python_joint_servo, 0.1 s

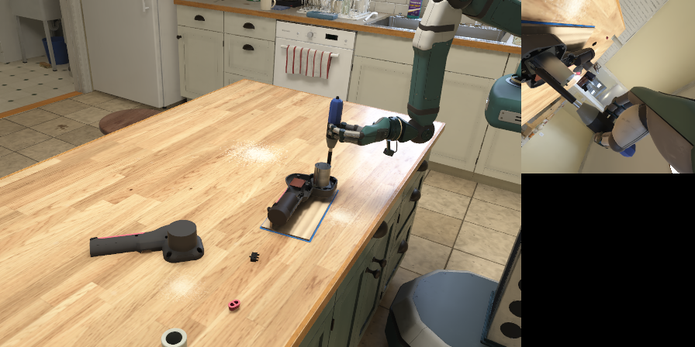R joints -44 61 124 -100 -90, 481 361 200, 99 12 6, -13 99 5, 26, tips 15 26 124, 24 66 126, 6 67 125. Torso joints 698. Base. Camera 85 1429 653, 44 -76 -47, -85 -52 4
arm.servo_j([-0.770, 1.062, 2.169, -1.740, -1.571])
arm.gripper.move(0.026)
arm.move_thumb(0.015, 0.026, 0.124)
arm.move_index(0.024, 0.066, 0.126)
arm.move_middle(0.006, 0.067, 0.125)
torso.move(0.698)
base.move(0.000, 0.000, 0.000)

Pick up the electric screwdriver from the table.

arm.servo_j([-0.770, 1.059, 2.171, -1.738, -1.570])
arm.gripper.move(0.011)
arm.move_thumb(0.021, 0.056, 0.113)
arm.move_index(0.022, 0.050, 0.120)
arm.move_middle(0.006, 0.052, 0.118)
